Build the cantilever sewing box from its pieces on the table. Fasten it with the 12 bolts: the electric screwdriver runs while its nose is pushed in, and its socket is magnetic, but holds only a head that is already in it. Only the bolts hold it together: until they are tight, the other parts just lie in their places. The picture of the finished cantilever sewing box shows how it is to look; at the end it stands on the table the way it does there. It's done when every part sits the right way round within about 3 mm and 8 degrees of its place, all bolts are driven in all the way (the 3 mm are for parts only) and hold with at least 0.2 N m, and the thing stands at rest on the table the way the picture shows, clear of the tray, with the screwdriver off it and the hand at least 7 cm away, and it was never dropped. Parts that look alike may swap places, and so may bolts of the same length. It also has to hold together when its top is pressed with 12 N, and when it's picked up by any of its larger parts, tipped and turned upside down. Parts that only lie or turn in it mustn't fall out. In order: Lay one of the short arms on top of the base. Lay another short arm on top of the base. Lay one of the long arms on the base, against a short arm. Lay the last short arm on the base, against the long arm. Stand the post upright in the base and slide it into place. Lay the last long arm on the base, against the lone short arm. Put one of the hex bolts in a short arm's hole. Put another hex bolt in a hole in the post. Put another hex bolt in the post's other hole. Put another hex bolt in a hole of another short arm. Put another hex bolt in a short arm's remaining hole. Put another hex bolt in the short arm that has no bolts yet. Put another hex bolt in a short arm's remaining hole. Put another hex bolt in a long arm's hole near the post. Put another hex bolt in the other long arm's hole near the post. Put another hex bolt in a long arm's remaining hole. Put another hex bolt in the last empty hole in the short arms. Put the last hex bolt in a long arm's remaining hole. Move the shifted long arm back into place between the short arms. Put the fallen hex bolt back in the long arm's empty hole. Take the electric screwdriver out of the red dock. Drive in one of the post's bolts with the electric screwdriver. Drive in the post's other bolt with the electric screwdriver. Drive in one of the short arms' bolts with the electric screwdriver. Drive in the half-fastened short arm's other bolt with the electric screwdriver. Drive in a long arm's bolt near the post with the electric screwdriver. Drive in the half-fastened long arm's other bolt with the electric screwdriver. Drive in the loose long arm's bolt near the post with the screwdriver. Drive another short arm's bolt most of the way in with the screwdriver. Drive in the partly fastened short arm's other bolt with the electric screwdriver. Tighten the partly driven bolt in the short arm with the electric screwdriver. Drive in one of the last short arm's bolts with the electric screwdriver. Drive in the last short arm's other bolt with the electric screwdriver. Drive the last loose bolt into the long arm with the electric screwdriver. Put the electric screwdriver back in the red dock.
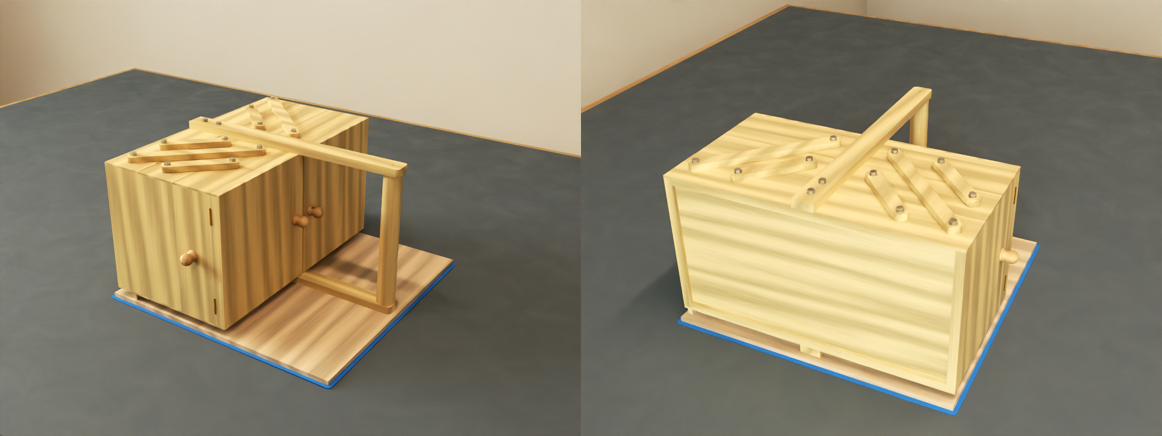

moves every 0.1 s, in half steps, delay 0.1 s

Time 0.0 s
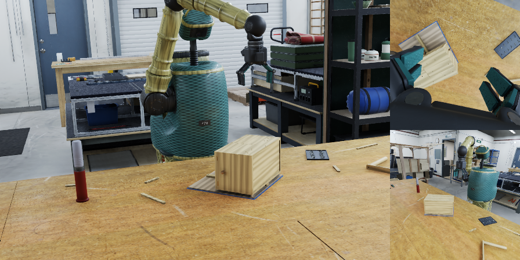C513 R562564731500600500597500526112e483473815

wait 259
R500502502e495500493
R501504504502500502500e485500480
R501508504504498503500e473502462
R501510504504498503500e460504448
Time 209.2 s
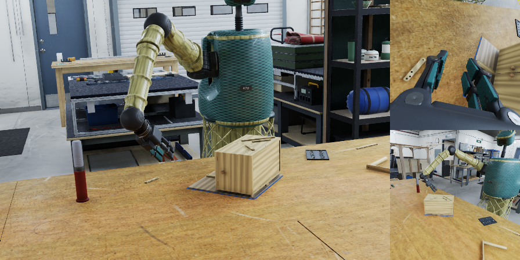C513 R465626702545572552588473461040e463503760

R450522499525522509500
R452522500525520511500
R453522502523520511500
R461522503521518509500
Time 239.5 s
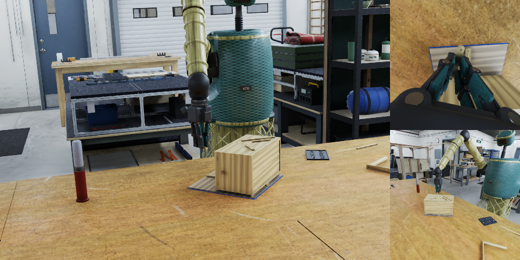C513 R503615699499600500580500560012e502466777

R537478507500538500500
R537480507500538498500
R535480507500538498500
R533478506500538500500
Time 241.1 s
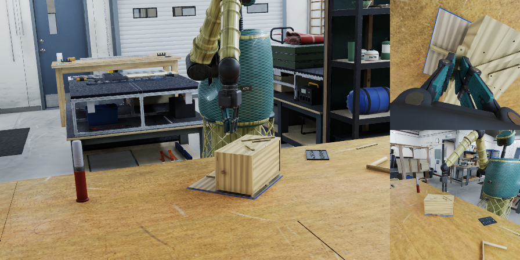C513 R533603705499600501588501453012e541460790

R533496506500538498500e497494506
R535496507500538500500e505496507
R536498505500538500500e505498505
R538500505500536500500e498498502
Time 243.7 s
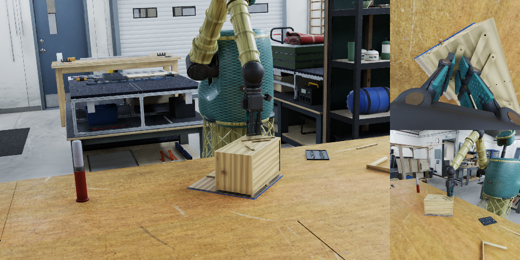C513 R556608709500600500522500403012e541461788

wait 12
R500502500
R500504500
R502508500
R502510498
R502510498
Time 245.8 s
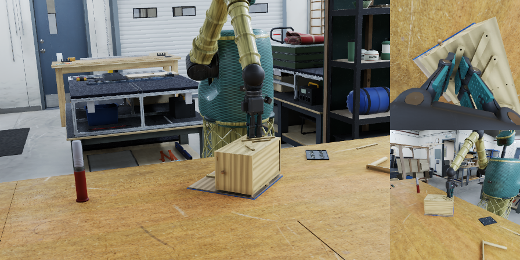C513 R556610708500600500522500403012e541463787

R500500500500502500500
hold
hold
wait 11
R502500500500500500514
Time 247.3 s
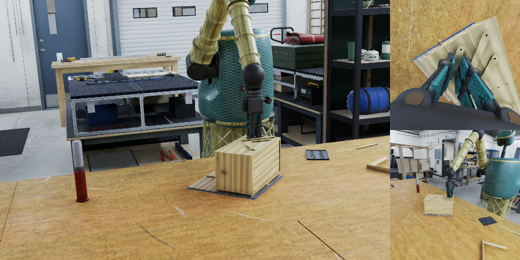C513 R556610708500600500522500402012e541463787

R502500500500500500506
hold
hold
R500496500
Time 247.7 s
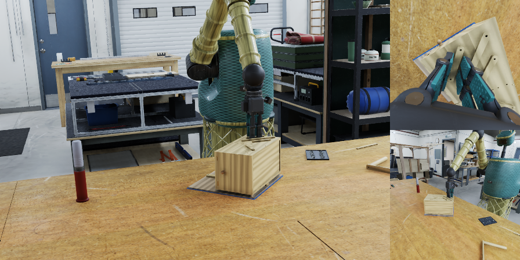C513 R556610708500600500522500402018e541463787

R500490500
R500480500
R502470500
R502468500
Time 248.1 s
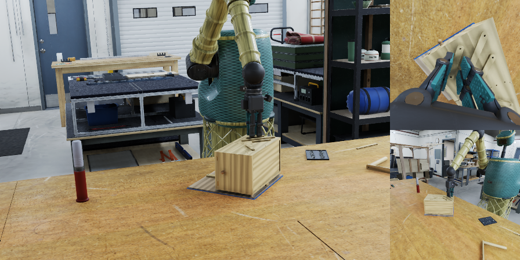C513 R556607708500600500522500402018e541462788

R500474502
R500484500500500500508
R500492500
hold
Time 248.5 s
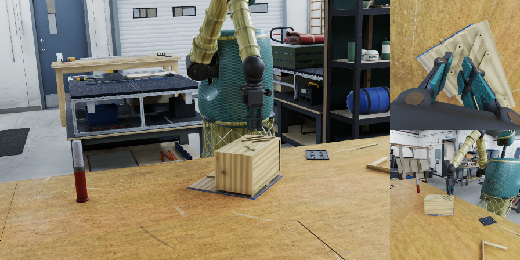C513 R556603708500600500522500402027e541459791

hold
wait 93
R500494500
R500484502
R500470502
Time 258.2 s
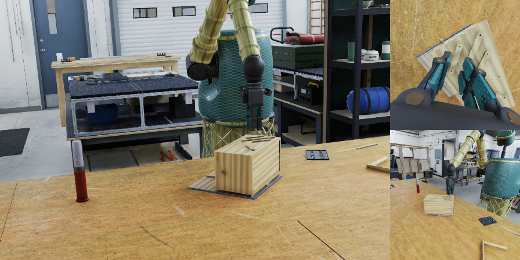C513 R556602708500600500522500402026e541459791

R500454502
R500448500
R500456500
R502472500
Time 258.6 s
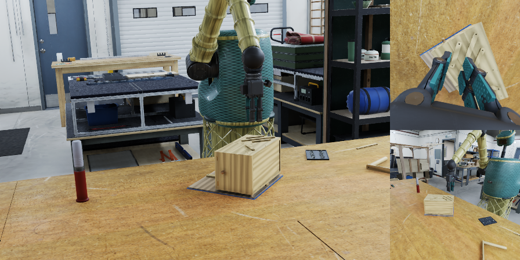C513 R556592709500600500522500402026e540455796

R502486498
hold
hold
hold
hold
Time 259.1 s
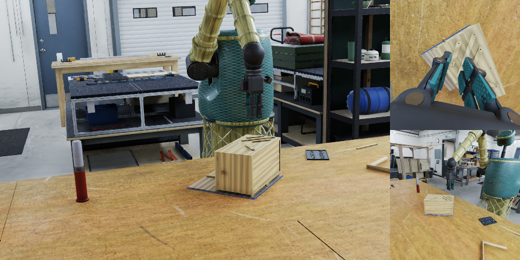C513 R556590709500600500522500402026e540453798

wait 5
Re492500497
R500500502
R499504504502500500500e479500491
R501506508504498501500e462500483
R501508508506498501500e451502477
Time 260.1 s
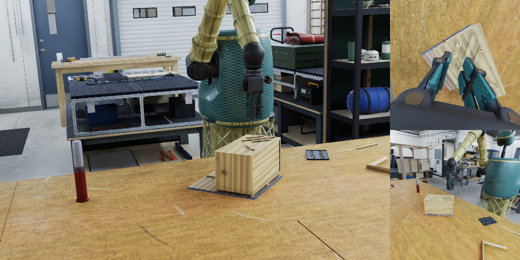C513 R557590709500600501522501402026e538453797

R501508508e441502476
R501506506504500501500e431504475
R501502504e425508472
Re423510474
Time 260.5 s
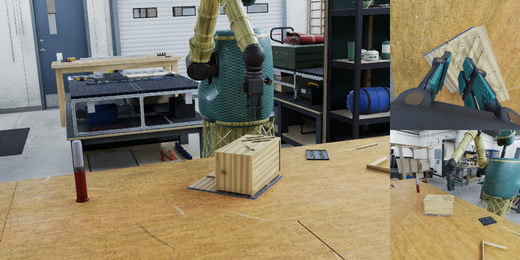C513 R557592711499600504522504403026e525454792

R501498496498500500500e423512476
R499494494496500499500e426512478
R499492492496500499500e434512481
R499492492496500499500e444512484
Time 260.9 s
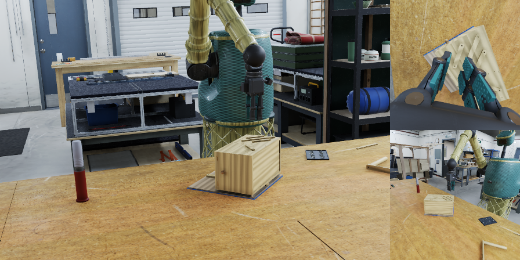C513 R557591710499600503523503403026e509456787

R499494492496500499500e457510490
R499494496
R500496498498502498500
Re492502499
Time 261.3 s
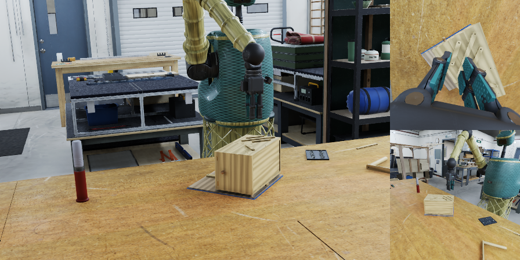C513 R556590708499600500522501403026e501458785

R502500500500500500500
R500502500
hold
hold
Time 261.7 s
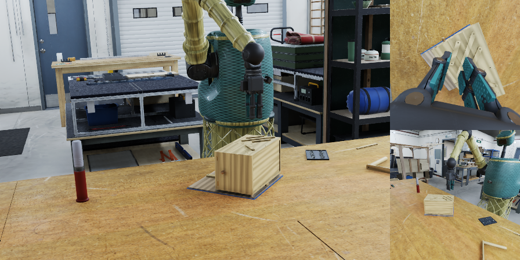C513 R556590708500600500522500402026e500459785

hold
hold
hold
B500500502
R512498502500498500500 B500500512
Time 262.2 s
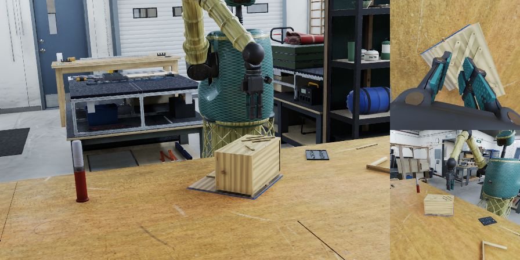C513 R556590708500600500522500402026e500459785

R538498501500494500500 B500500529
R570500501500490500500e540510487 B500500545
R586502505500488502500 B500500556
R575500510500488502500 B500500560
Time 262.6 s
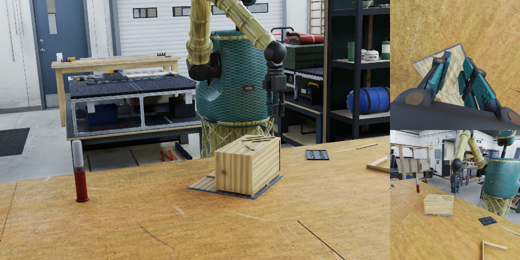C513 R584590710500600500536500407026e513460779

R545500510500492500500e525508495 B500500555
R506498503500498498500 B500500544
R461498489500506498500 B500500527
R430498479498512498500e454490500
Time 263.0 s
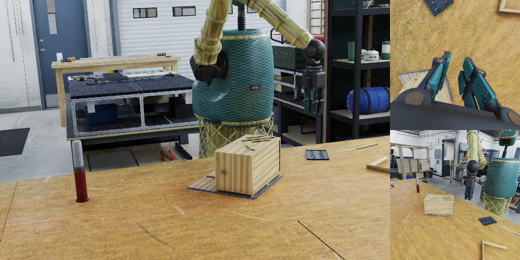C513 R618590718499600500553501415026e538461773

R418498477498512498500
R432500483500510500500
R461500491
R484500496500504502500
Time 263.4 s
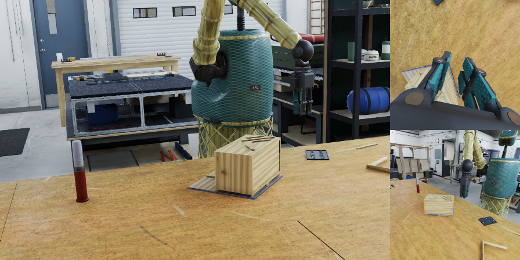C513 R604590714500600500547500412026e531459773

R494498499500502500500
hold
R498500500
hold
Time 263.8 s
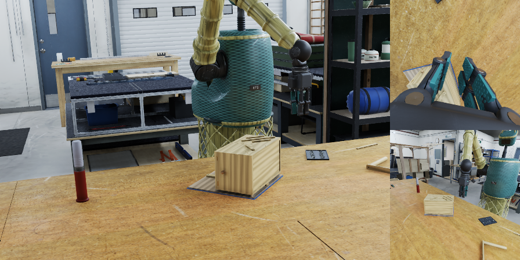C513 R602590713500600500546500411026e529458773

hold
hold
hold
hold
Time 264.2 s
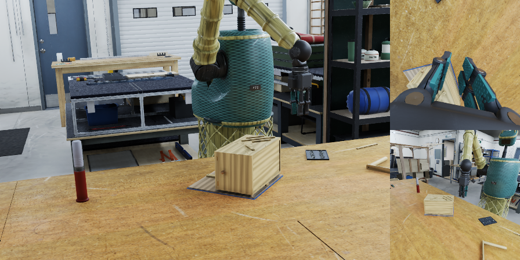C513 R602590713500600500546500411026e529458773

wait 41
R500496500
R500490502
R506486501500500498500
R514486502503498496500
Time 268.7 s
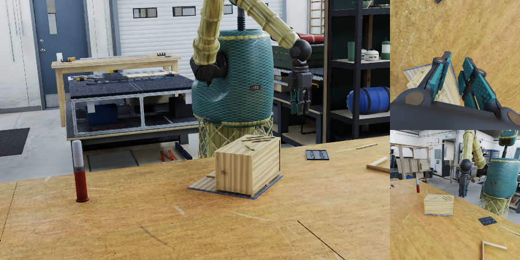C513 R602589713500600500546500411026e529458774

R526494499507496493500
R537506497511496489505
R551524495514494486500
R565538495517492480506e487568432
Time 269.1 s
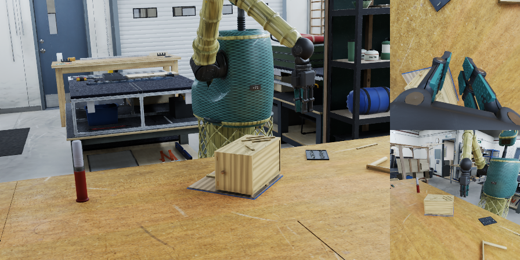C513 R608588713505600505548502412030e527461770

R575548498519492476500
R577552498520490474506
R579552498520490474500
R577552496520492474504e494606427
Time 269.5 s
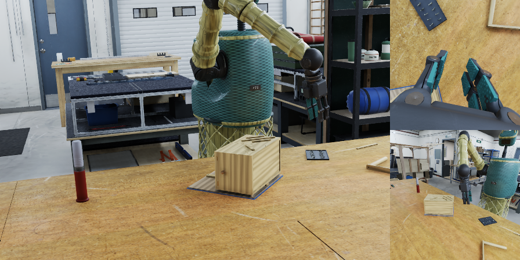C513 R623597712519596519554506416044e526477756

R577554494520492472500
R580558490520492472508
R584558491518492472500
R587556495518492472500
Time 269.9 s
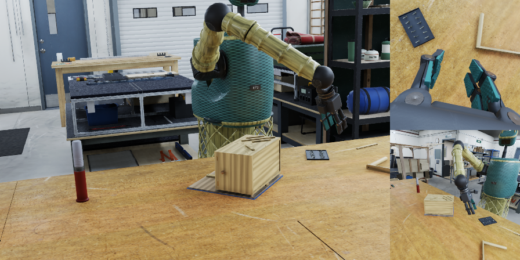C513 R639609711534587534561507421058e527500742

R585554495518492470500
R582554493516494470500e525632467
R577554494516496472500
R571552499516496474500
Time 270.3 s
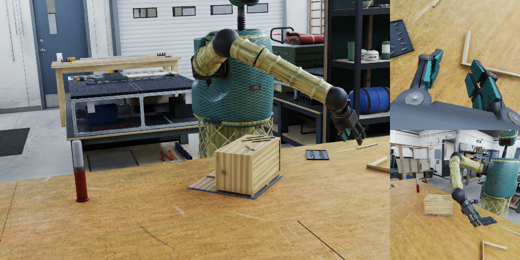C513 R658620709548574547567505426056e534526733

R558542502511496479500
R544534500508498483500
R528522500506498489500
R512514500503500494500
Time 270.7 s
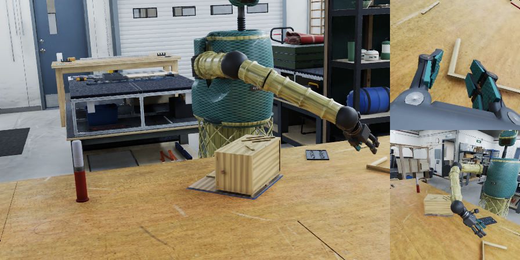C513 R670629709556561555570501428056e541546731

R506504501
hold
hold
hold
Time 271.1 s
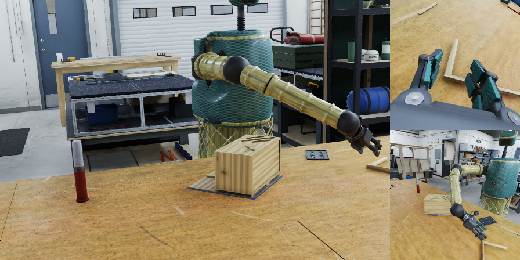C513 R672631709558559556570500428056e543550732

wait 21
R503502504
R509508511500500500489
R515520522
R522530531500500500485
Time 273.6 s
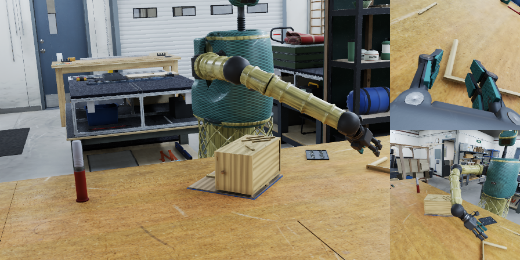C513 R673632710558559556570500428052e543550732

R528536536
R530538536
R526536534500500498496e514526504
R523532527
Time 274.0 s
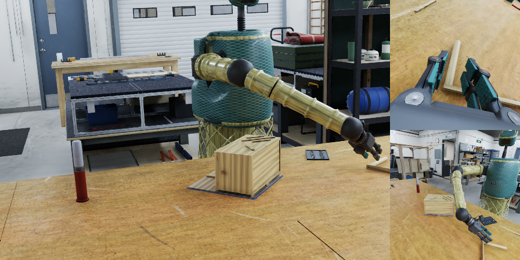C513 R678639717558559556570500428037e547553733

R516526518500502500500
R512522514
R511514510
R507508507
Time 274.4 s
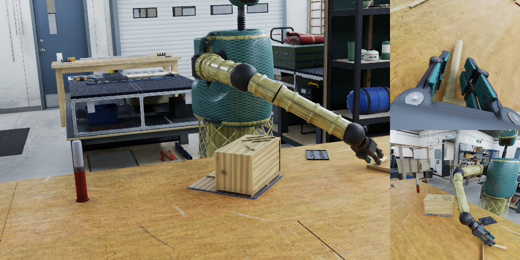C513 R682645722558559556569500428033e550558733

R505504505
hold
hold
hold
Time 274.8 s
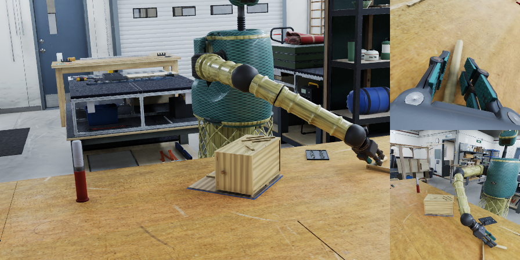C513 R683647723558559556569500428033e551559734

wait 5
R500500500500500500467
hold
hold
hold
